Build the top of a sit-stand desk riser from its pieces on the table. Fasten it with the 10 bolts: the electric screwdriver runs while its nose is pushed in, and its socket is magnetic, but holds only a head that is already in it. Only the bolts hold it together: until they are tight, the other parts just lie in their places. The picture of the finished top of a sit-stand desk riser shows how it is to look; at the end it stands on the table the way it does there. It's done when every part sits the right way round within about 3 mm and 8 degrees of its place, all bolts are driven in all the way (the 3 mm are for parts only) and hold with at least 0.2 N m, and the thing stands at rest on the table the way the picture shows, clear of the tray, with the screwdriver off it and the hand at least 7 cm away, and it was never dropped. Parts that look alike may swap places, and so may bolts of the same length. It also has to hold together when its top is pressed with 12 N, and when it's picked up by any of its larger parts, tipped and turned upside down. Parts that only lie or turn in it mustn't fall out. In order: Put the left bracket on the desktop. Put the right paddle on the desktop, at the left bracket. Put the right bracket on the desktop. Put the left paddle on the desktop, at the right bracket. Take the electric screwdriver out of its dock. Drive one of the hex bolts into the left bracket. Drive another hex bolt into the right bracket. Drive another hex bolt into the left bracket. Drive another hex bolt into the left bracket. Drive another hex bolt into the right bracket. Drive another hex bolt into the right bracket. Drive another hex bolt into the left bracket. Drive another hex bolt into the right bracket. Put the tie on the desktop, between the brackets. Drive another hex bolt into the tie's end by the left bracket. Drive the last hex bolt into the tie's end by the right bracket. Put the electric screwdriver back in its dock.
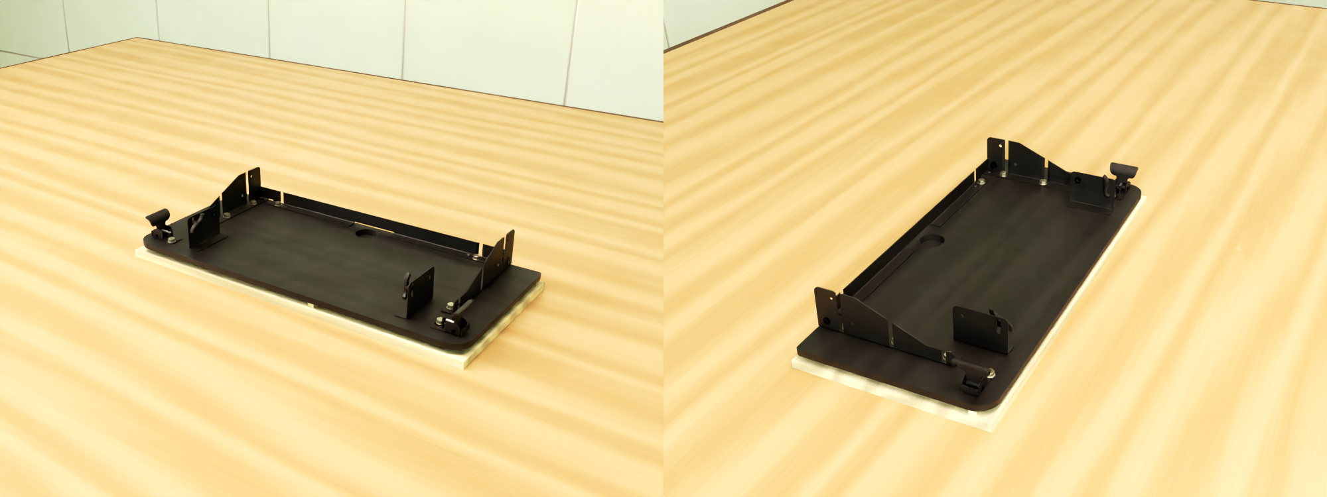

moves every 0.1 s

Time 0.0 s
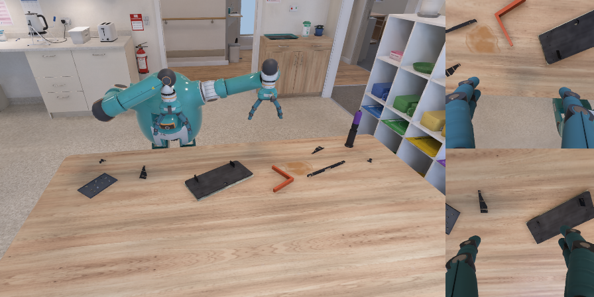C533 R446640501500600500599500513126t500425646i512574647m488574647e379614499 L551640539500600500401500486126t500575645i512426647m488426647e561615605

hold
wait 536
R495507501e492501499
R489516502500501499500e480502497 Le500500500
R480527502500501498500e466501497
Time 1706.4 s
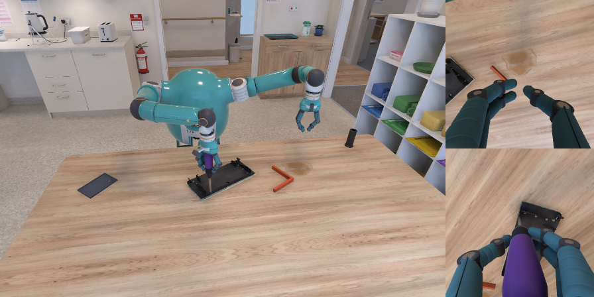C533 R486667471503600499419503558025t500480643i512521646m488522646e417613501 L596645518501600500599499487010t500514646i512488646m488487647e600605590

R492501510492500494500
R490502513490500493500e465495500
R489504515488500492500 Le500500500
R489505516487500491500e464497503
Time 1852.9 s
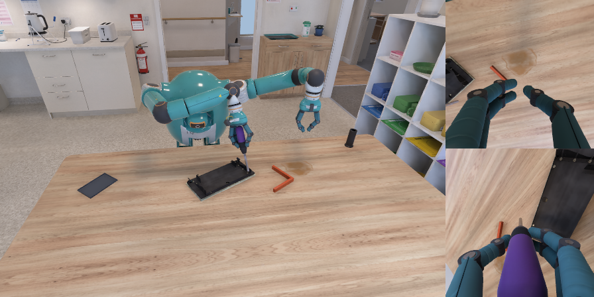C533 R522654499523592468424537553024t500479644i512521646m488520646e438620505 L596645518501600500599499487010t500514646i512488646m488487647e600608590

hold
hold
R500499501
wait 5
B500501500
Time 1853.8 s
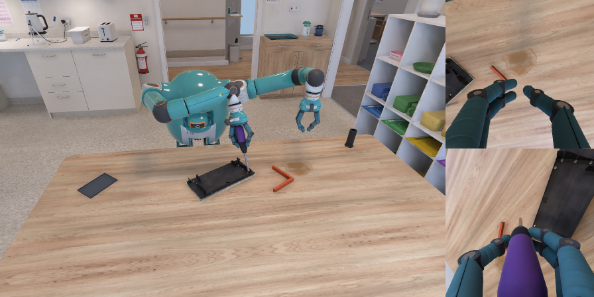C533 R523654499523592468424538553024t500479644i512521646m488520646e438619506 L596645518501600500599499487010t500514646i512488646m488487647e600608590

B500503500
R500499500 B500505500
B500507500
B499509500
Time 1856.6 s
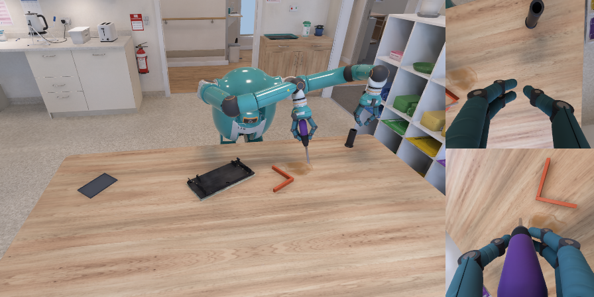C533 R597654514523592468424538553024t500479644i512521646m488520646e513619521 L670645533501600500599499487010t500514646i512488646m488487647e675608604

B498541499
B497541499
Ri500475489 B497541500
B497541500
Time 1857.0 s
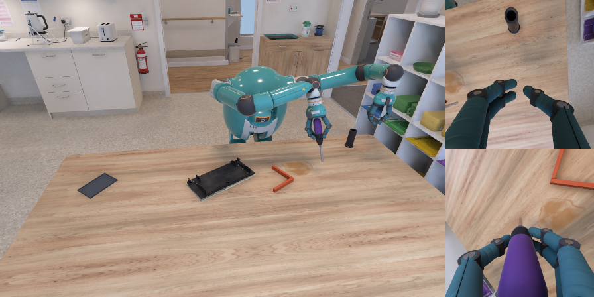C533 R614654517523592468424538553024t500479644i512521646m488520646e530619524 L687645536501600500599499487010t500514646i512488646m488487647e692608608

B498540500
B498540500
B497539500
B497539499
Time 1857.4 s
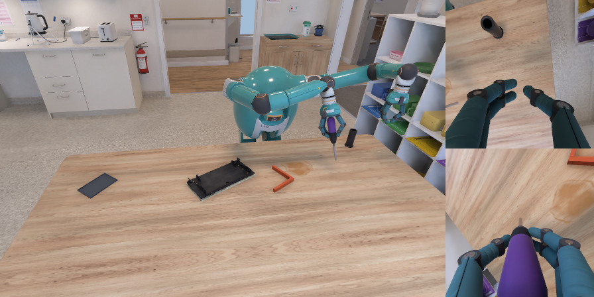C533 R632654520523592468424538553024t500479644i512521646m488520646e547619528 L705645540501600500599499487010t500514646i512488646m488487647e709608611

B498538499
B498537500
B498536500
B498536500
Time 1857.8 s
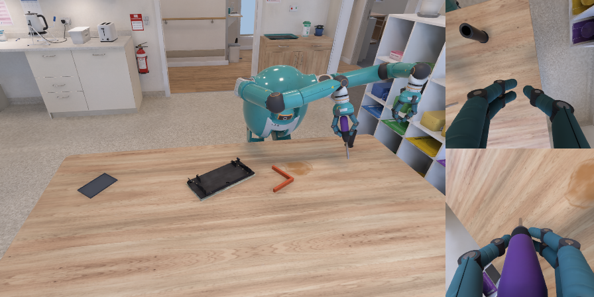C533 R647654523523592468424538553024t500479644i512521646m488520646e563619531 L720645543501600500599499487010t500514646i512488646m488487647e725608614

B498535500
B497533500
B498532500
B498530500
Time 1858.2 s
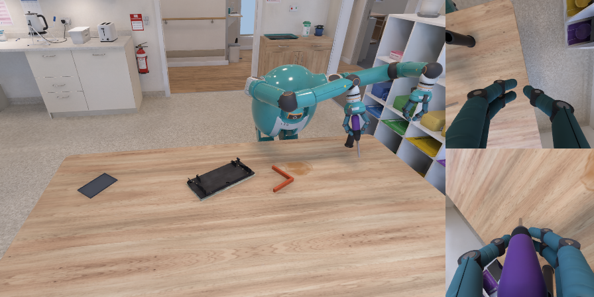C533 R662654526523592467424538553024t500479644i512521646m488520646e577619534 L735645546501600500599499487010t500514646i512488646m488487647e739608617

B498529500
B498527499
B499526499
B499524500
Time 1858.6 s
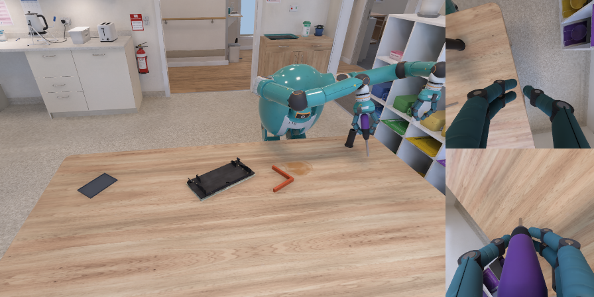C533 R673654529523592467424538553024t500479644i512521646m488520646e589619536 L746645548501600500599499486010t500514646i512488646m488487647e751608619

B499522500
B498520500
B498519500
B499517500
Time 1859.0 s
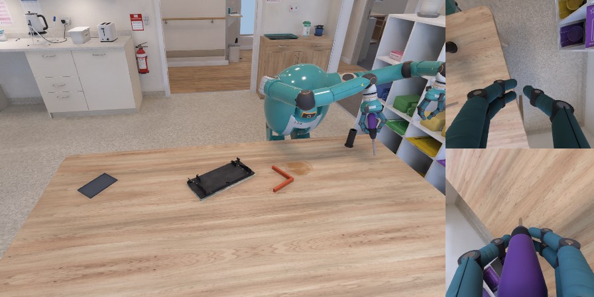C533 R682654530523592467424538553024t500479644i512521646m488520646e598619538 L755645550501600500599499486010t500514646i512488646m488487647e760608621

B499515500
B499513500
B500511500
B500508500
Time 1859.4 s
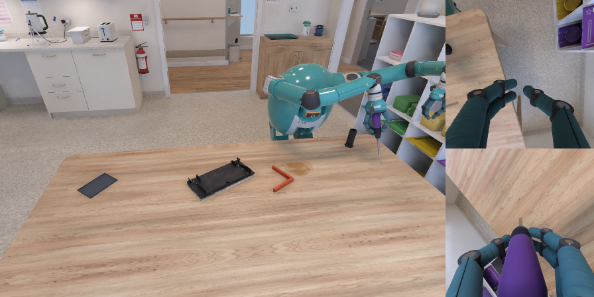C533 R688654532523592467424538553024t500479644i512521646m488520646e603619539 L761645551501600500599499486010t500514646i512488646m488487647e766608622

B500506500
B499505500
hold
hold
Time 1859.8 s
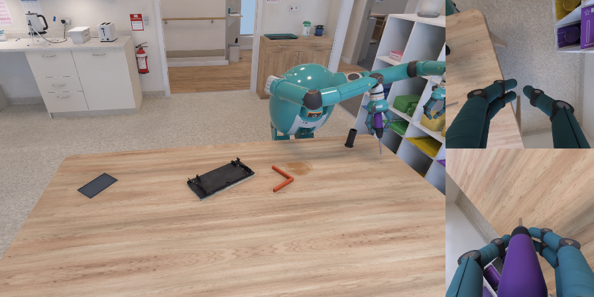C533 R690654532523592467424538553024t500479644i512521646m488520646e605619539 L763645551501600500599499486010t500514646i512488646m488487647e768608622

hold
hold
hold
hold
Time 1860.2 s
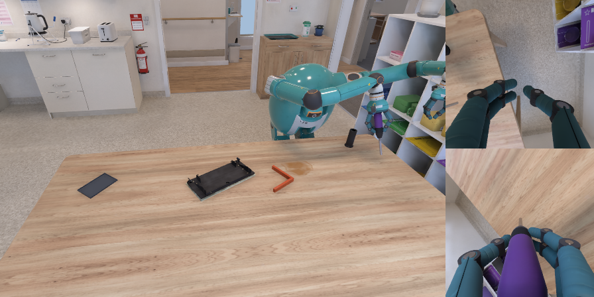C533 R690654532523592467424538553024t500479644i512521646m488520646e605619539 L763645551501600500599499486010t500514646i512488646m488487647e768608622

hold
hold
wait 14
R500493500
R500482501
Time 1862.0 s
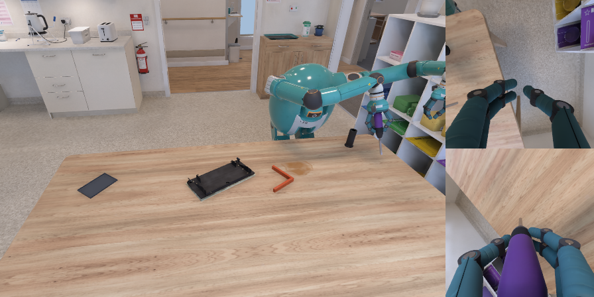C533 R690653532523592467424538553024t500479644i512521646m488520646e605619540 L763645551501600500599499486010t500514646i512488646m488487647e768608622

R500472507501502501500
R499467518504506502500
R500470529506511503500e514468514
R500480536508514505500m500479492e514464517 Le500500500
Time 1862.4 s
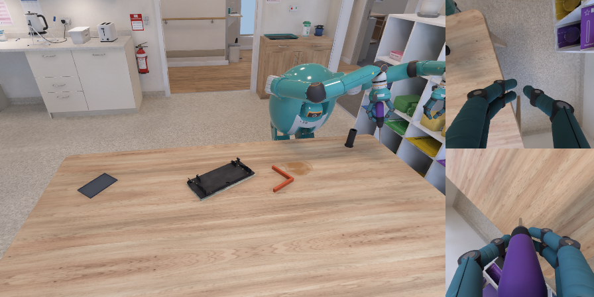C533 R689641539518594471428533562024t500479644i512521646m488520646e609609543 L763645551501600500599499486010t500514646i512488646m488487647e768607623

R499488538509516505500e512467518
R497493537511517504500e511476516
R496491536511518503500e508478514
R494496535512518503500e504483510
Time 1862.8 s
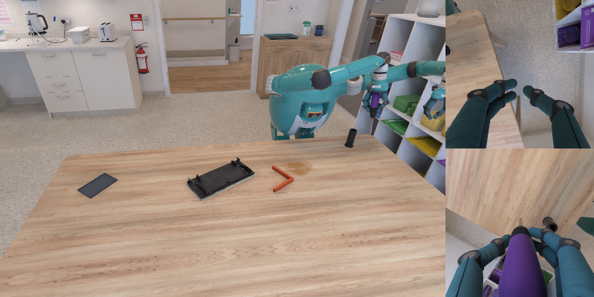C533 R688637555506598482445518582024t500479644i512521646m488520646e614597550 L763645551501600500599499486010t500514646i512488646m488487647e768608622

R492497535511517502500
R490500535511516501500
R490503532509513501500e498502498
R492507525506509500500
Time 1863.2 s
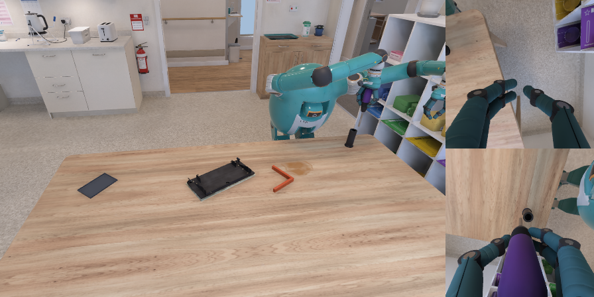C533 R684637571501600497465504594024t500479644i512521646m488520646e614595551 L763645551501600500599499486010t500514646i512488646m488487647e768608623

R495510517504505500500
R498511508
R500509502
hold
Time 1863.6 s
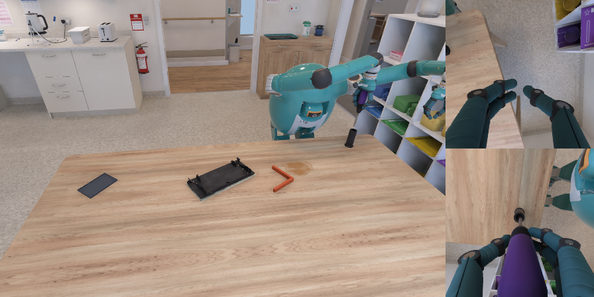C533 R683642575501600500470500595024t500479644i512521646m488520646e614598550 L763645551501600500599499486010t500514646i512488646m488487647e768608623

hold
hold
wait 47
R500501499
R500504498
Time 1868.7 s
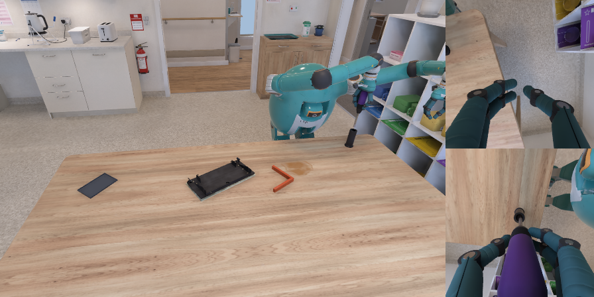C533 R683642575501600500469500595024t500479644i512521646m488520646e614598550 L763645551501600500599499486010t500514646i512488646m488487647e768608623

R500509498
R501515498e499506497
R501521499
R501526499
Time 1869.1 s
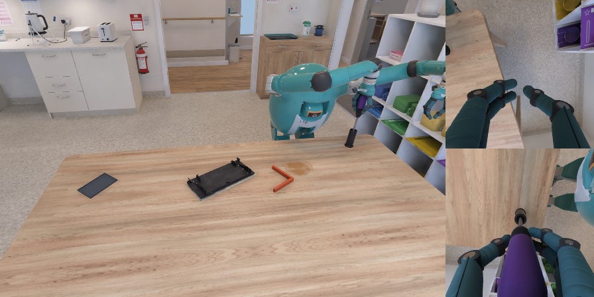C533 R683649574501600500469500595024t500479644i512521646m488520646e614601548 L763645551501600500599499486010t500514646i512488646m488487647e768608623

R500528500
R500528499
R500524500e500511497
R500520500
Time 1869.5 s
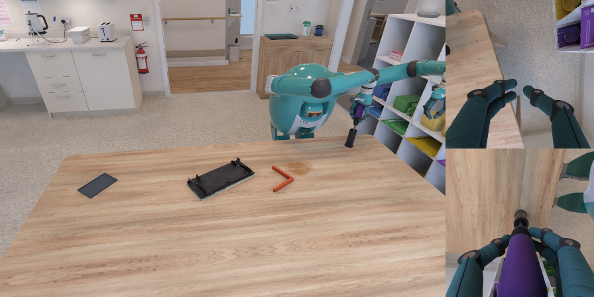C533 R683661574501600500469500595024t500479644i512521646m488520646e614608546 L763645551501600500599499486010t500514646i512488646m488487647e768608622

R500514501
R500509500
R499505500
hold
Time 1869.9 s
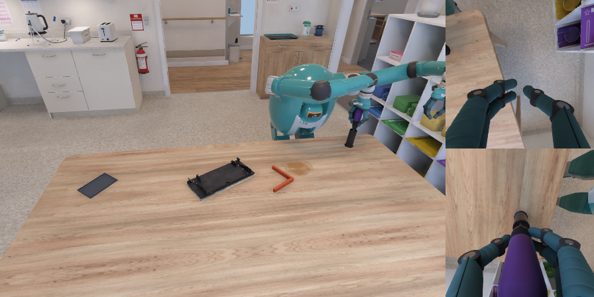C533 R683666574501600500469500595024t500479644i512521646m488520646e614610545 L763645551501600500599499486010t500514646i512488646m488487647e768609622

hold
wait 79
R500500500
R501501500
R501503501
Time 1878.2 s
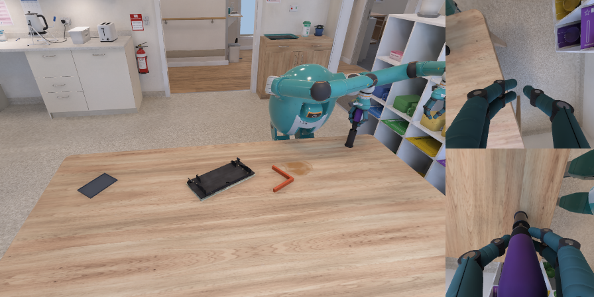C533 R683666574501600500469500595024t500479644i512521646m488520646e614611545 L763645551501600500599499486010t500514646i512488646m488487647e768609622

R500504501
R500505501
R500504500
R500504500
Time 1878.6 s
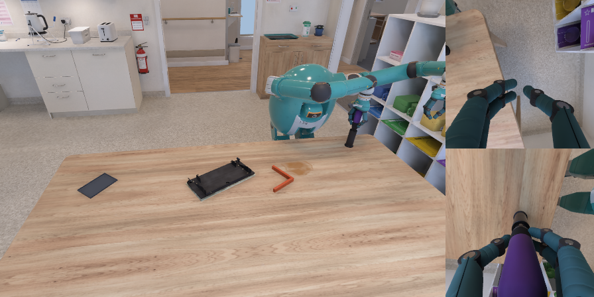C533 R683669574501600500469500595024t500479644i512521646m488520646e614612545 L763645551501600500599499486010t500514646i512488646m488487647e768609622

R500503500
hold
R499500500
R499500500
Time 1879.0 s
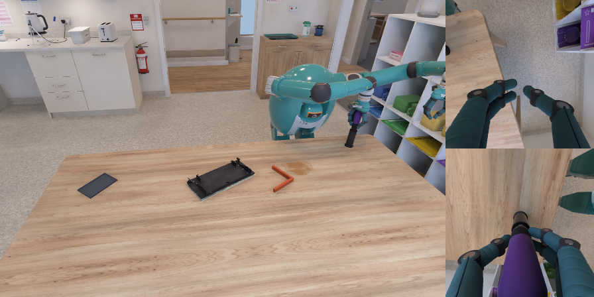C533 R683670574501600500469500595024t500479644i512521646m488520646e614613545 L763645551501600500599499486010t500514646i512488646m488487647e768609622

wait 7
R500500500t500520491i500482493m500485495
Rt500506498i500494499m500495499
Rt500499500i500501500m500501500
Rt500498500i500502500m500502500
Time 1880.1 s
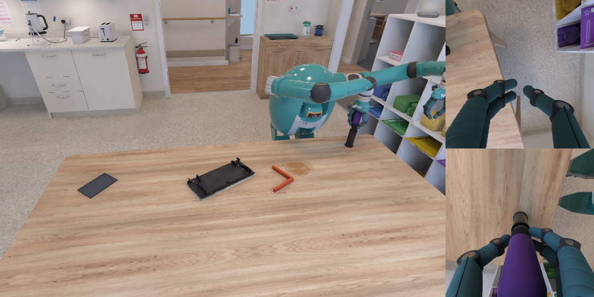C533 R683670574501600500469500595028t500477645i512523646m488522646e614613545 L763645551501600500599499486010t500514646i512488646m488487647e768609622

Rt500497500i500503500m500503500
Rt500496500i500504500m500505500
Rt500486500i500514500m500515500
Rt500486501
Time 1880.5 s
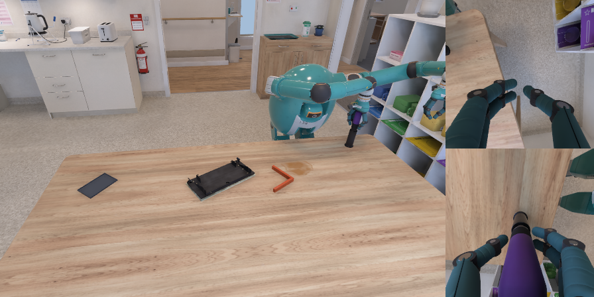C533 R683670574501600500469500595045t500469645i512531646m488531647e614613545 L763645551501600500599499486010t500514646i512488646m488487647e768609622

Ri500510500
hold
hold
hold
R500498500
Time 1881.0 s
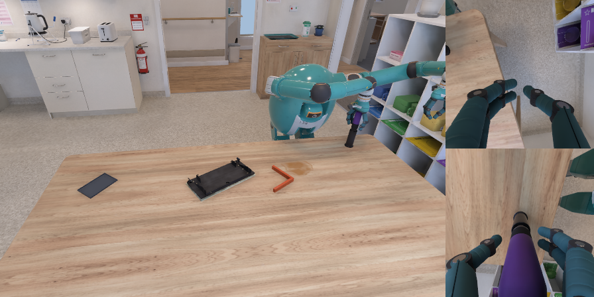C533 R683670574501600500469500595059t500462646i512537646m488538646e614613545 L763645551501600500599499486010t500514646i512488646m488487647e768609622

R500490500
R500481500
R500472501e498481504
R499465501
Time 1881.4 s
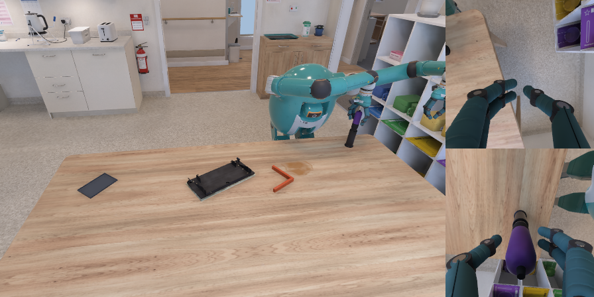C533 R683660574501600500469501595059t500462646i512538646m488538646e614608546 L763644551501600500599499486010t500514646i512488646m488487647e768608622

R499462500
R499464500
R500468500
R500476500
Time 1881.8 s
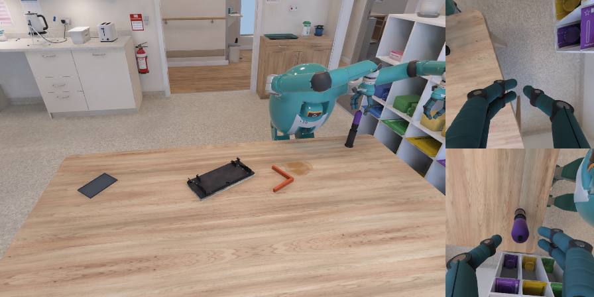C533 R683646574501600500469500595059t500462646i512538646m488538646e613601548 L763645551501600500599499486010t500514646i512488646m488487647e768608622

R500483500
R500490500
R500495500
hold
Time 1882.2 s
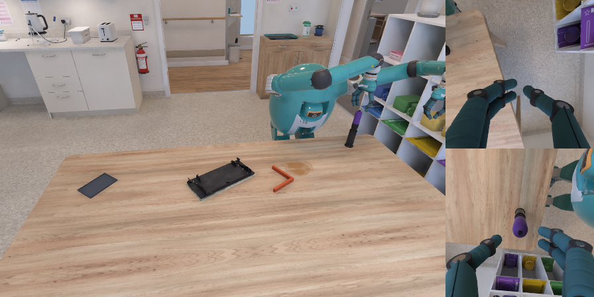C533 R683642574501600500469500595059t500462646i512538646m488538646e614598549 L763645551501600500599499486010t500514646i512488646m488487647e768608622

hold
hold
hold
hold
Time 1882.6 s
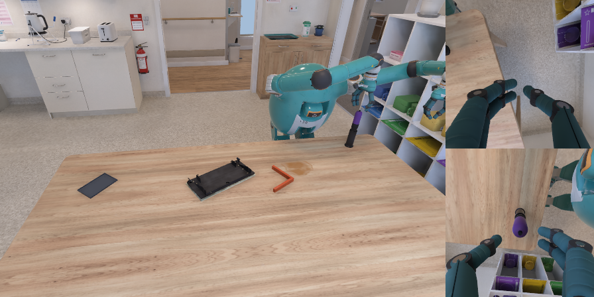C533 R683642574501600500469500595059t500462646i512538646m488538646e614598549 L763645551501600500599499486010t500514646i512488646m488487647e768608622

hold
hold
hold
hold
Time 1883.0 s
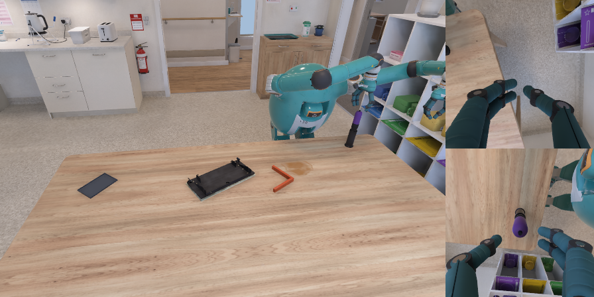C533 R683642574501600500469500595059t500462646i512538646m488538646e614598549 L763645551501600500599499486010t500514646i512488646m488487647e768608622

done
